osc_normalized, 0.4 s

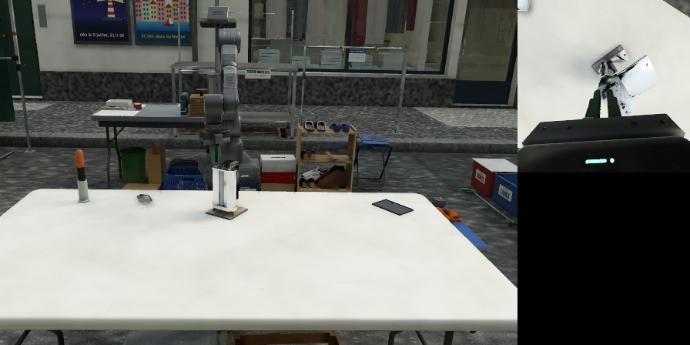R 497 -138 983, 5 3 -100, -25 97 1, 11. Base. Camera 2268 -432 1518, -92 25 -31, 25 97 2

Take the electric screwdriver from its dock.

[-0.001, 0.000, 0.017, 0.000, 0.000, 0.000, 0.79, 0.000, 0.000, 0.000]
